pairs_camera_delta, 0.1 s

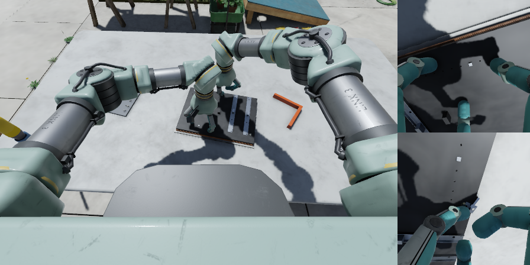R 106 -180 774, 8 39 92, 51 -81 30, 10, tips 0 0 147, 17 10 108, -17 10 109. L 19 -47 696, 1 52 86, -100 0 1, 76, tips 0 46 146, 40 -23 147, -40 -23 146. Base. Head 0 59. Camera 1369, 0 -52 -86

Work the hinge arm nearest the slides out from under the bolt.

R: position x=+2 y=+0 z=+4 grip=+1 index index_x=+0 index_y=+0 index_z=+0 middle middle_x=+0 middle_y=+0 middle_z=+0 | L: position x=+0 y=+0 z=+0 grip=+1 thumb thumb_x=+0 thumb_y=+0 thumb_z=+0 index index_x=+0 index_y=+0 index_z=+0 middle middle_x=+0 middle_y=+0 middle_z=+0 | base forward=+0 left=+0 turn_left=+0.0
